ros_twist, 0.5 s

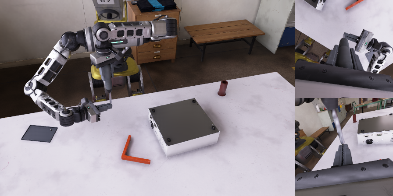R 364 -90 900, -34 93 -17, 94 34 0, 2. L 360 -80 1071, 1 0 -100, 42 -91 0, 30. Base. Camera 1271 -139 1710, -74 19 -65, 25 97 0

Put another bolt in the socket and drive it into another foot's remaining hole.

right_twist: {linear: {x: 0.000, y: 0.001, z: 0.003}, angular: {x: 0.00, y: 0.00, z: 0.00}}
right_gripper: {position: 0.000}
left_twist: {linear: {x: 0.000, y: 0.000, z: 0.000}, angular: {x: 0.00, y: 0.00, z: -0.07}}
left_gripper: {position: 0.000}
cmd_vel: {linear: {x: 0.000, y: 0.000}, angular: {z: 0.000}}
